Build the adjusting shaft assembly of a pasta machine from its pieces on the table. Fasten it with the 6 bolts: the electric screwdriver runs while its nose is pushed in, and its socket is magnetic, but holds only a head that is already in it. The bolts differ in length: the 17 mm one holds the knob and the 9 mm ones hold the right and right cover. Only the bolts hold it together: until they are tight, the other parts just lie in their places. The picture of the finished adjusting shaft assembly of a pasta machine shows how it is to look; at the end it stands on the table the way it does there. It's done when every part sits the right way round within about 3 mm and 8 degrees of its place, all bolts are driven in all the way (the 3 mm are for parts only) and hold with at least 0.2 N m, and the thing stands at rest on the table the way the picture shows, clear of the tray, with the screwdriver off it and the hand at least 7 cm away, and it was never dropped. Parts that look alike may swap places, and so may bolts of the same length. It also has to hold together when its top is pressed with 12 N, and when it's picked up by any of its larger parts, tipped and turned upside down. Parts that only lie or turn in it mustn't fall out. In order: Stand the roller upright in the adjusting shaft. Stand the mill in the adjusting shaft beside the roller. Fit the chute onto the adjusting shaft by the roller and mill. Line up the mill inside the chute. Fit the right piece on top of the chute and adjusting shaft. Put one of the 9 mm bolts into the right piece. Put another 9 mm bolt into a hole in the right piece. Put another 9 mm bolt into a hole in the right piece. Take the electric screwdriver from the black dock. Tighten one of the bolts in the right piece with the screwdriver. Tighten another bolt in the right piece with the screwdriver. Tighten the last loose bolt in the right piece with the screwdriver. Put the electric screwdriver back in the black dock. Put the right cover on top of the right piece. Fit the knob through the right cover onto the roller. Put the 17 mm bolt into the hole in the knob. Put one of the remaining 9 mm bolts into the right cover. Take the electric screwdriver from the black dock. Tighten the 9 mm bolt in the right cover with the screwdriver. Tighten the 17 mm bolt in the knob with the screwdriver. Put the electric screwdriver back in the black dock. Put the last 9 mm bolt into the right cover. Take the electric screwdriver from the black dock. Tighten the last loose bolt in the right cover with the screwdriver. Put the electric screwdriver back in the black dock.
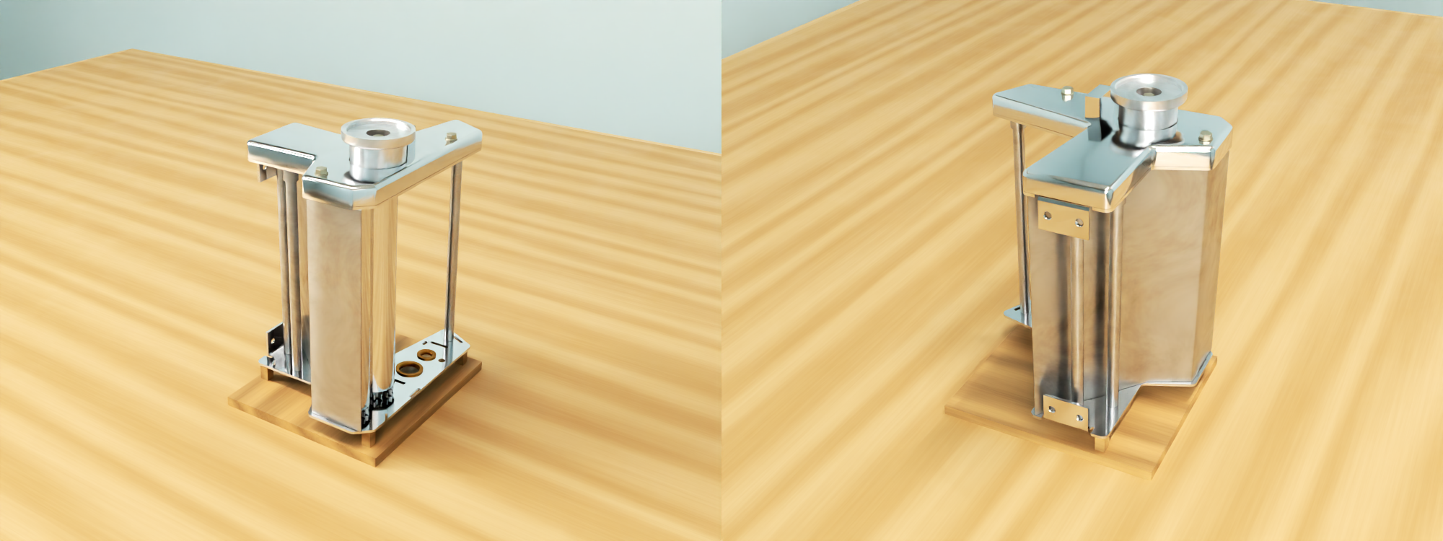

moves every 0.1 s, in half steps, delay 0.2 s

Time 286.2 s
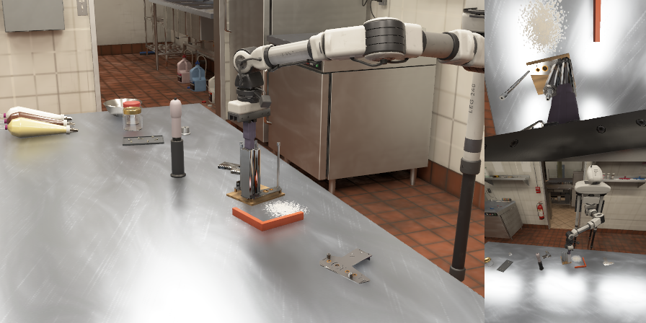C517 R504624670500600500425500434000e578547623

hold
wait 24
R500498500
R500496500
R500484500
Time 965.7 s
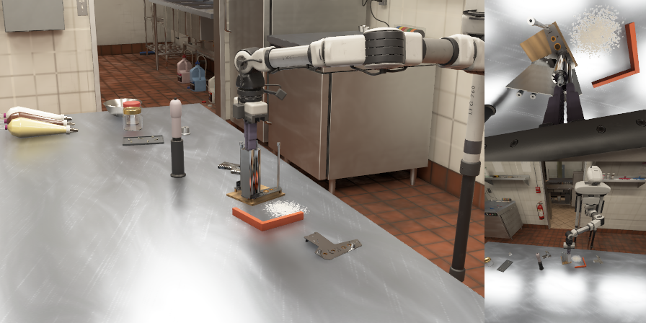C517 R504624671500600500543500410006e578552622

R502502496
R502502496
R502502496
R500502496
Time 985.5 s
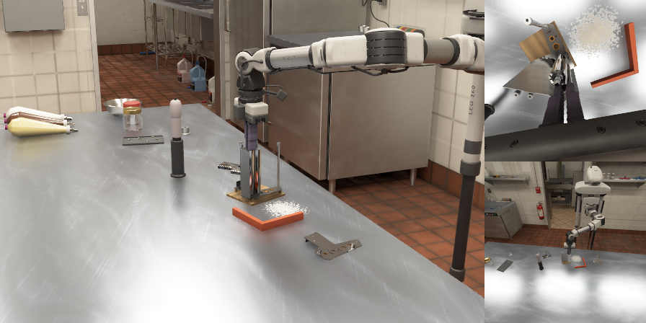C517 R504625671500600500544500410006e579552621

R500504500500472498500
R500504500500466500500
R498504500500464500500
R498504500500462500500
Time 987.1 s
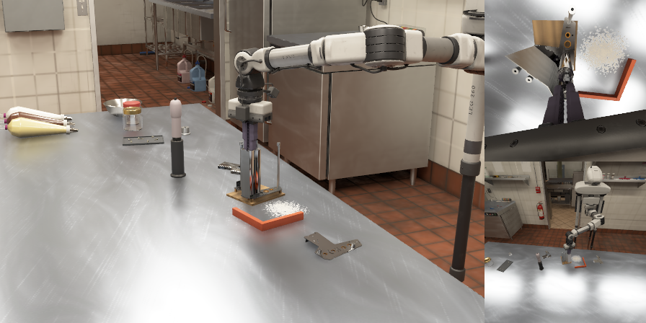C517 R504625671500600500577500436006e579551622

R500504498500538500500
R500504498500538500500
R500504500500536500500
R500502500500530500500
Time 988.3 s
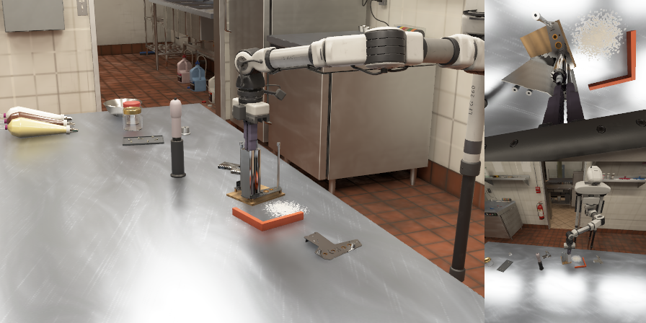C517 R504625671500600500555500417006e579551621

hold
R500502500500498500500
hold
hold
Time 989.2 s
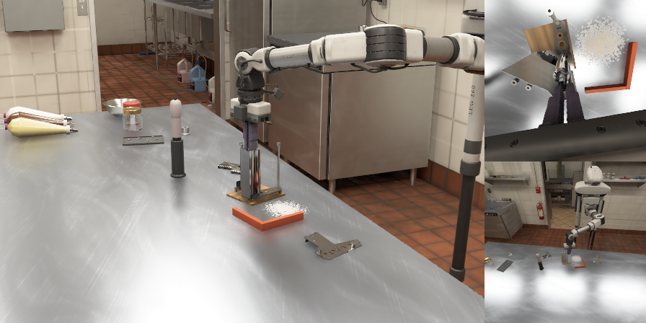C517 R504625671500600500565500424006e579550622

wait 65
R500500500
hold
R500498500
hold
hold
hold
hold
hold
hold
hold
hold
hold
hold
hold
hold
hold
hold
hold
hold
hold
hold
hold
hold
hold
hold
hold
hold
hold
R500498500500500500515
R500498500500500500507
hold
hold
hold
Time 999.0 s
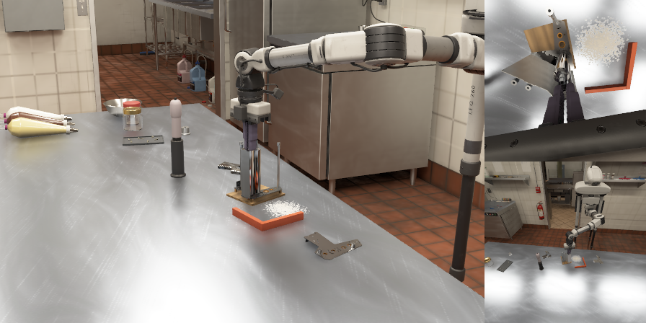C517 R504625671500600500565500424006e579549622

hold
hold
hold
hold
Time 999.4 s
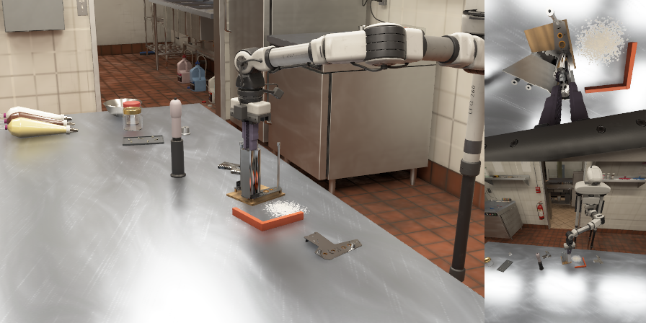C517 R504624671500600500565500424013e579549622

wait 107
R502500498
hold
R500502498
hold
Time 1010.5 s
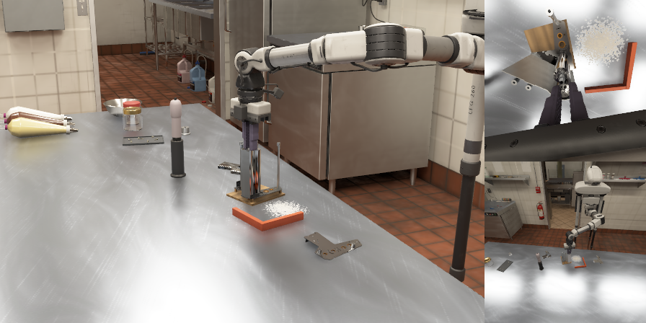C517 R504624671500600500565500424013e579549622

hold
R502500498
hold
hold
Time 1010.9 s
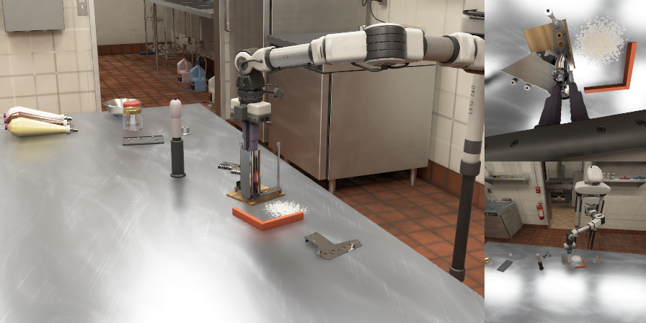C517 R504625670500600500565500424013e579549622

hold
R500500498
hold
R502500498
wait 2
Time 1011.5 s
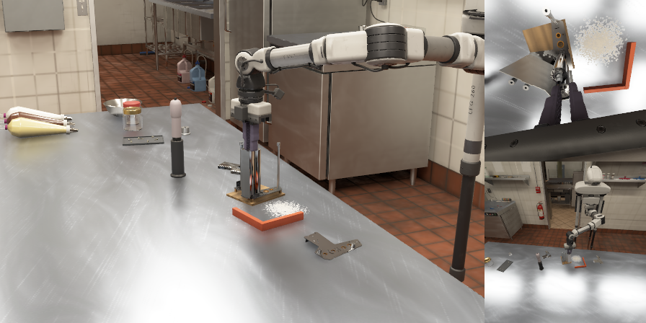C517 R504625670500600500565500424013e579549621

R500500498
hold
hold
hold
hold
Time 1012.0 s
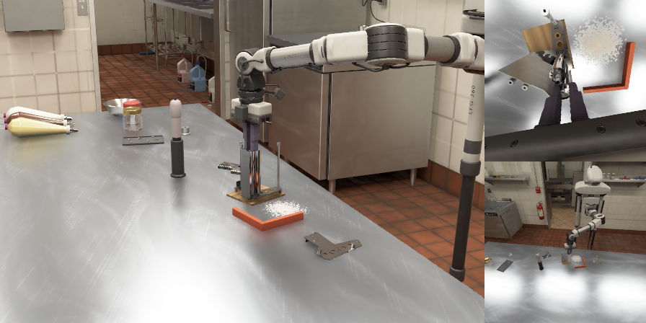C517 R505625669500600500565500424013e579549621

hold
hold
hold
hold
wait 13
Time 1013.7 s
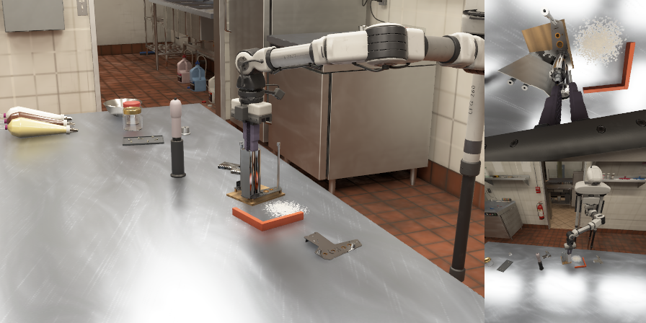C517 R505625669500600500565500424013e579549621

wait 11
R502500500
hold
hold
R500498498
hold
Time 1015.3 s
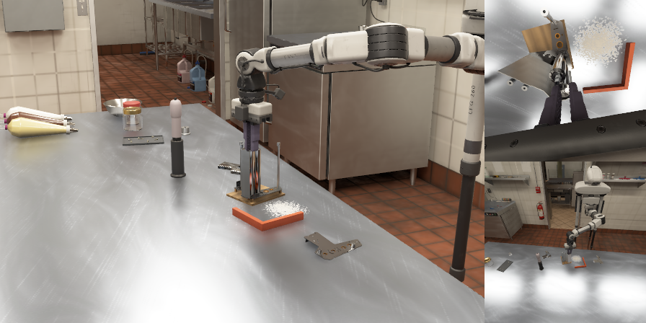C517 R505625669500600500565500424013e579549621

R502500498
hold
hold
hold
hold
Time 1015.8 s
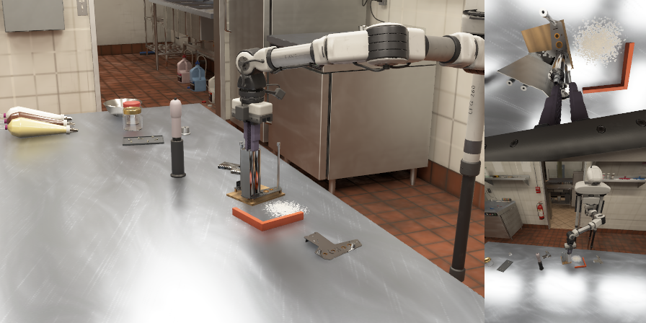C517 R505625669500600500565500424013e580549620

hold
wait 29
R500498500
R498498500
hold
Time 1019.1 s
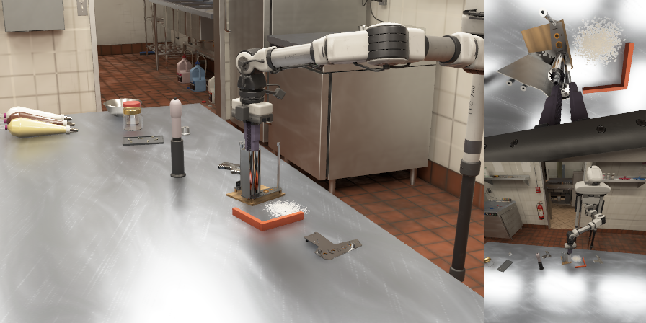C517 R505625669500600500565500424013e580549620

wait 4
R498500500
hold
hold
hold
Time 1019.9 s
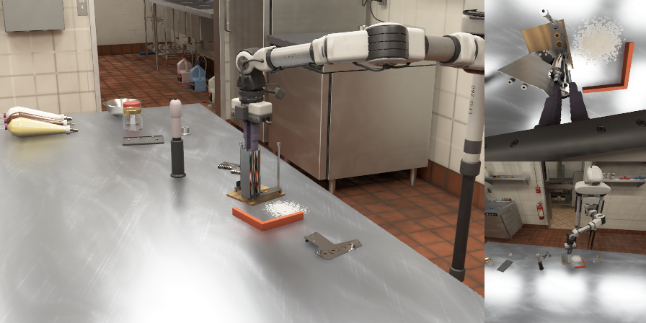C517 R505624669500600500565500424013e580549621

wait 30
R500500502
hold
R500500502
hold
R500500502
hold
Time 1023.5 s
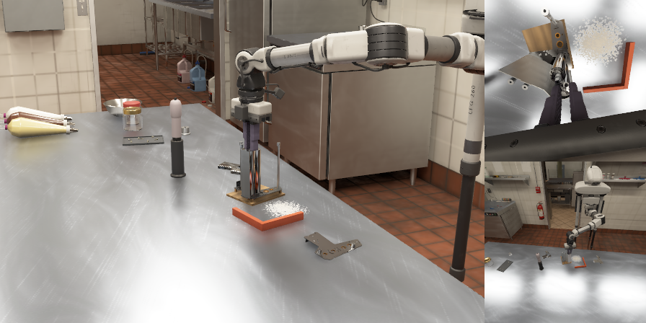C517 R505624670500600500565500424013e579549621

R500502502
hold
hold
R500500502
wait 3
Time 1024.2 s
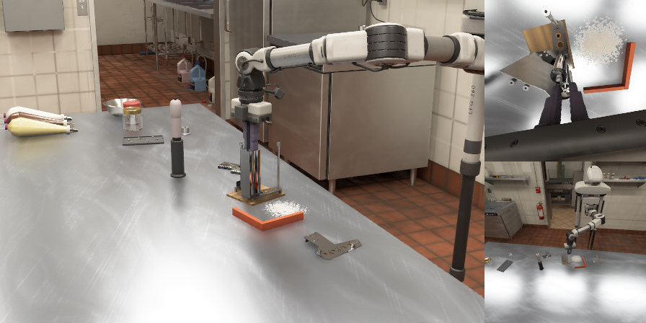C517 R505625670500600500566500424013e579549621

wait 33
R498500500
hold
hold
R500500498
hold
R498500500
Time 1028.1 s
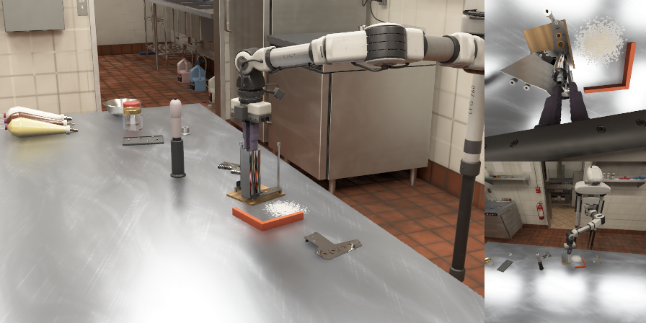C517 R504625670500600500565500424013e579549621

hold
hold
hold
hold
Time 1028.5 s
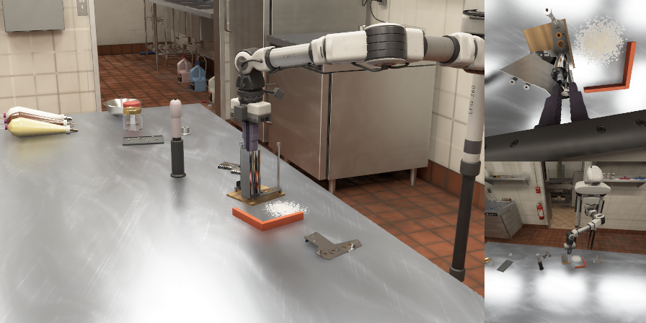C517 R504625670500600500565500424013e579549622

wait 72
R502500500
hold
R502498500
hold
R502500500
R502500500
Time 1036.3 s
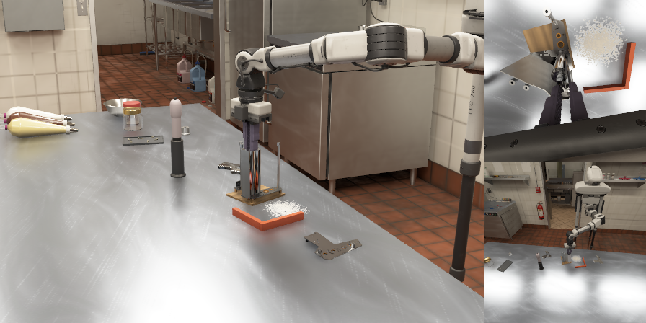C517 R505624670500600500565500424013e579549621

R502500500
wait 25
R500500500500500500487
hold
hold
hold
hold
hold
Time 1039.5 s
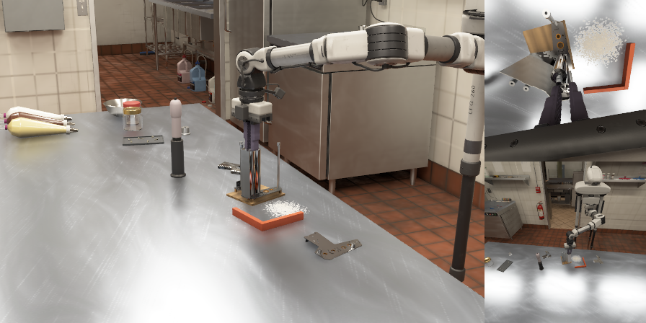C517 R505624670500600500565500424012e579549621

hold
hold
hold
hold
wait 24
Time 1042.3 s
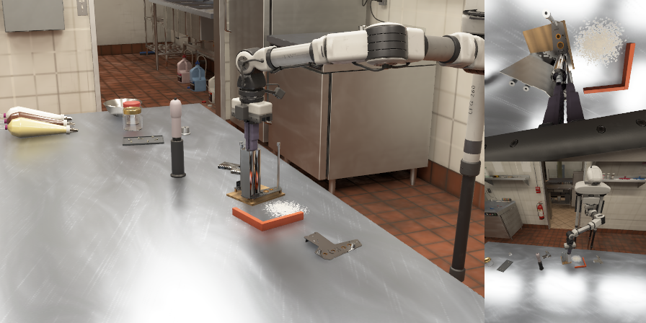C517 R505624670500600500565500424006e579549621

R498500498
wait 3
R498500498
hold
hold
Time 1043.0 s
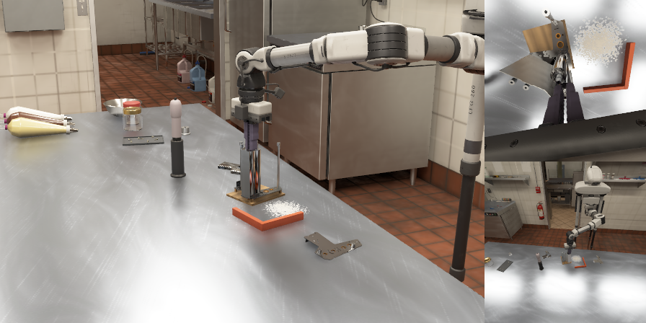C517 R505624670500600500565500424006e579549621

hold
hold
hold
hold
hold
hold
R500502500
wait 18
R500502500500500500514
R500502500500500500507
hold
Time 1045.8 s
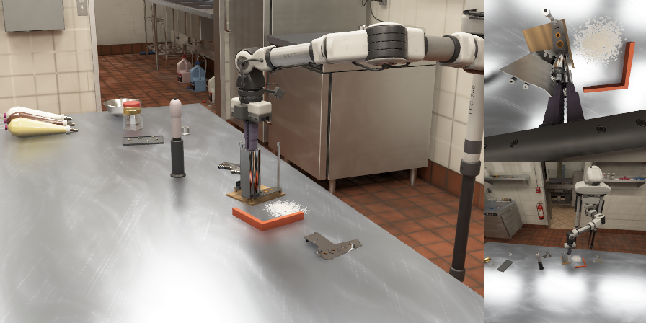C517 R504624670500600500565500424006e579549621

hold
hold
hold
hold
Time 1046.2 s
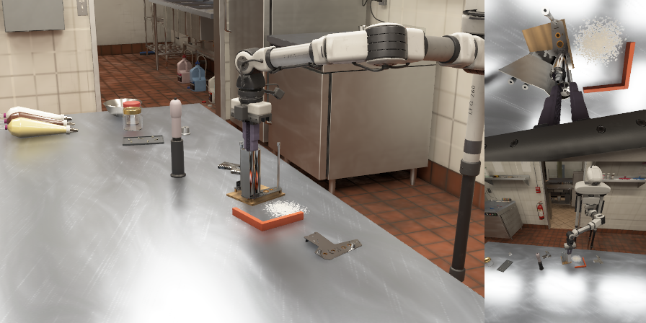C517 R504624670500600500565500424013e579549621

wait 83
R500500502
R500502502
hold
R502502502
hold
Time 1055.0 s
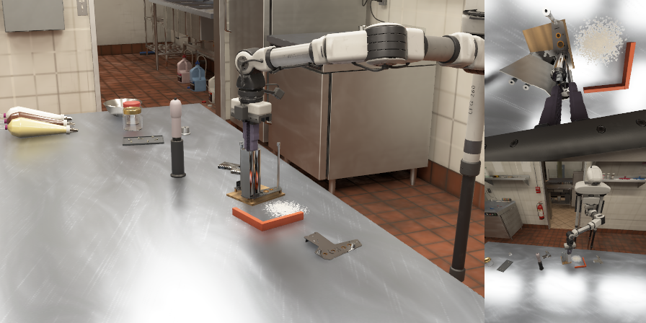C517 R504624670500600500565500424013e579549621

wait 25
R500500500500500500487
hold
hold
hold
hold
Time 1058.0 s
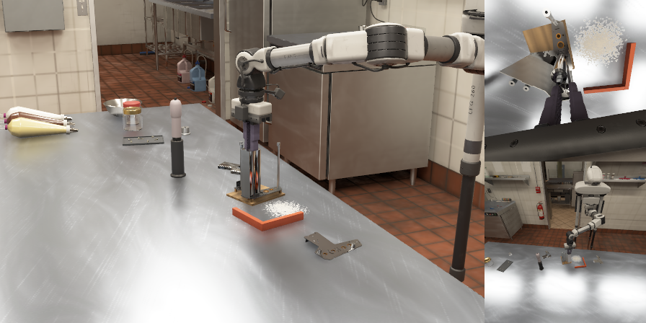C517 R505625670500600500565500424013e579549621

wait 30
R500500498
hold
hold
R498500498
hold
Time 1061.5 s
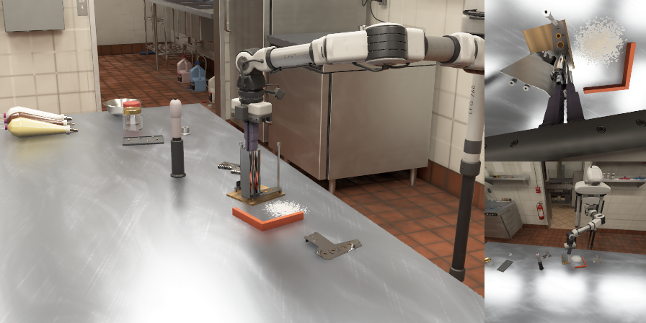C517 R505625670500600501565501424006e579549621

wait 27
R500500500500500500514
R500500500500500500507
hold
hold
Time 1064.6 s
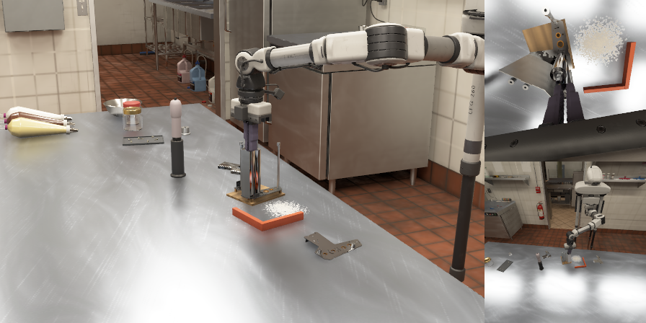C517 R504625670500600500566501424006e579549621

hold
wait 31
R500496500
R500488500
R500476500
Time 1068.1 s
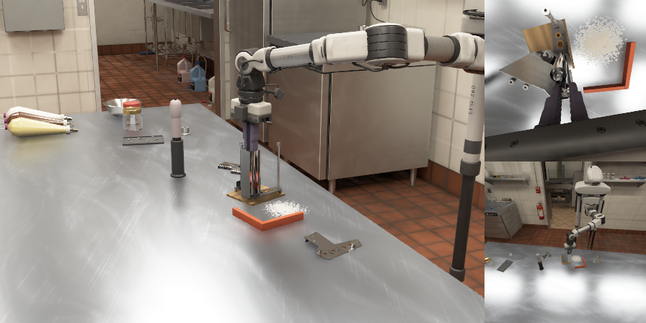C517 R504625670500600500566500424013e579549621

R502468500500504500500
R510468500500514500500
R518474499500524500500
R520482499500530500500
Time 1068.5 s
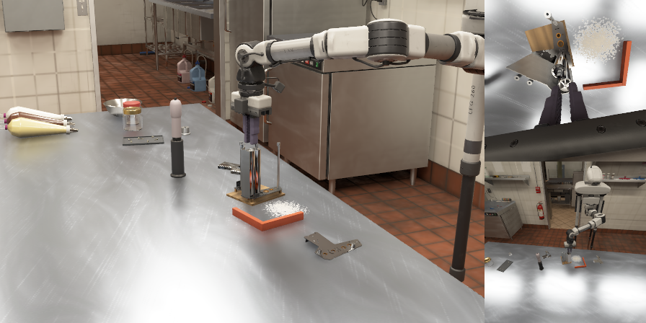C517 R505619670500600500564501423013e580547621

R518488499498530498500
R516492499498528498500
R514494500500522500500
R508496500500512500500
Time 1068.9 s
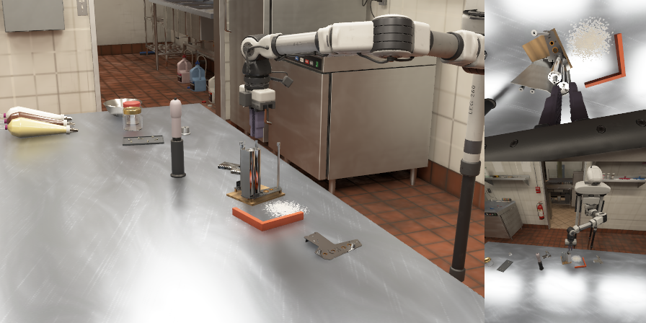C517 R509615670500600500546500411013e582544618

hold
hold
hold
hold
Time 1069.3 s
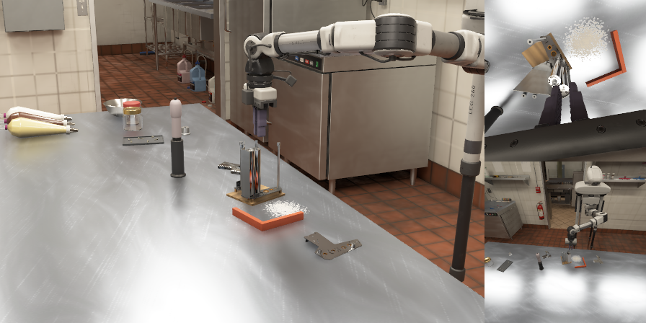C517 R510615670500600499539500408013e583544617

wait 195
R504498494500498500505
R511494482500494500500
R521500459502488500509
R532512437504478500500
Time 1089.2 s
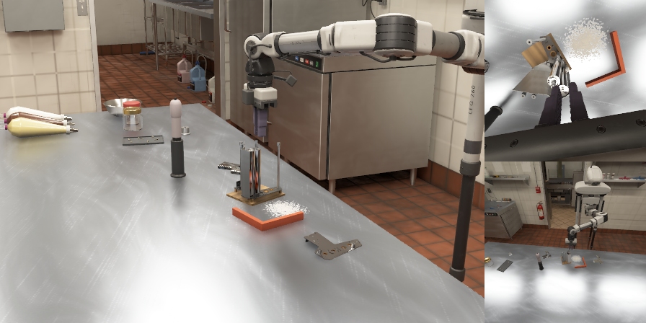C517 R511615669500600499540499408013e583544617

R543526423504466500512
R549534414504456500500
R551536412506450500513
R551536412506446500500
